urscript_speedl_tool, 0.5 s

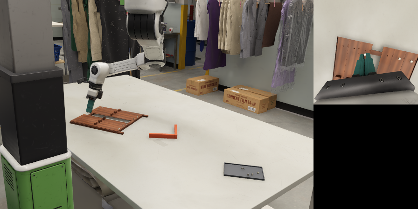R -340 597 1675, -26 96 1, 4 1 100, 6. Base. Camera 644, 1 32 95, 100 -3 0

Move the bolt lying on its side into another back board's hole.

speedl(in_tool([0.003, 0.000, 0.007, 0.00, 0.00, 0.00]), a=5)
rq_move(255)
set_base([0.000, 0.000, 0.000])
